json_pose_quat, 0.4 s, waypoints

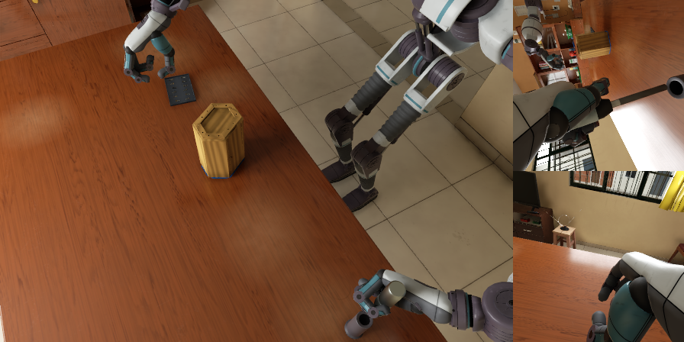R 849 -79 313, 3 36 -93, 99 -15 -2, 10, tips 24 37 133, 26 79 135, 9 55 92. L 717 664 254, 90 0 -45, 1 100 3, 0, tips 83 -118 98, 31 -56 101, 8 -48 87. Base. Camera 962 710 1008, -26 -49 -83, -89 46 1
{"right": {"position": [0.849, -0.079, 0.313], "rotation": [0.126, -0.748, -0.639, -0.131], "gripper": 0.010, "thumb": [0.024, 0.037, 0.133], "index": [0.026, 0.079, 0.135], "middle": [0.009, 0.055, 0.092]}, "left": {"position": [0.717, 0.664, 0.254], "rotation": [0.526, 0.013, 0.850, 0.009], "gripper": 0.000, "thumb": [0.083, -0.118, 0.098], "index": [0.031, -0.056, 0.101], "middle": [0.008, -0.048, 0.087]}, "base": [0.000, 0.000, 0.000]}

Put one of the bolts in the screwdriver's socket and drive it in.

{"right": {"position": [0.848, -0.079, 0.313], "thumb": [0.024, 0.036, 0.133], "middle": [0.009, 0.055, 0.093]}, "left": {"position": [0.716, 0.664, 0.254], "rotation": [0.527, 0.014, 0.850, 0.009], "thumb": [0.084, -0.118, 0.098], "index": [0.031, -0.055, 0.095], "middle": [0.007, -0.050, 0.080]}}
